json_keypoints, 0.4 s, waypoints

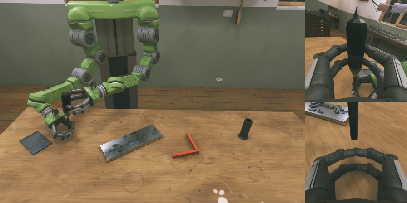R 501 -304 35, 59 58 -57, 71 -71 0, 0, tips 18 -6 130, 18 5 130, -18 6 130, -18 -6 130. L 534 -266 239, 49 -87 -5, -84 -48 25, 27, tips 18 21 146, 18 -22 146, -18 -22 146, -18 21 145. Base. Camera 1292 -64 717, -81 20 -55, 23 97 1
{"right": {"points": [430.6, -373.4, 102.8, 493.7, -296.5, 34.9, 507.9, -310.7, 35.0], "thumb": [18.1, -6.2, 129.9], "index": [18.4, 4.8, 130.1], "middle": [-18.4, 5.7, 130.3], "ring": [-18.4, -5.9, 130.3]}, "left": {"points": [476.1, -161.7, 245.3, 514.7, -277.7, 244.9, 554.0, -255.1, 233.1], "thumb": [18.1, 20.6, 145.7], "index": [18.4, -22.2, 146.0], "middle": [-18.4, -22.2, 145.6], "ring": [-18.4, 20.6, 145.4]}, "base": [0.0, 0.0, 0.000]}

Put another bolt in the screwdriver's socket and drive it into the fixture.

{"right": {"points": [422.2, -381.3, 81.5, 495.1, -294.6, 40.7, 509.2, -308.8, 40.8], "thumb": [18.1, -4.1, 128.7], "index": [18.4, 0.4, 127.3], "middle": [-18.4, -0.2, 127.2], "ring": [-18.4, 0.0, 127.3]}, "left": {"points": [476.2, -161.7, 243.4, 520.8, -274.3, 241.1, 548.0, -258.7, 232.9], "thumb": [18.2, -10.0, 130.6], "index": [18.4, 20.4, 121.8], "middle": [-18.4, 19.8, 121.6], "ring": [-18.4, -22.3, 119.1]}}
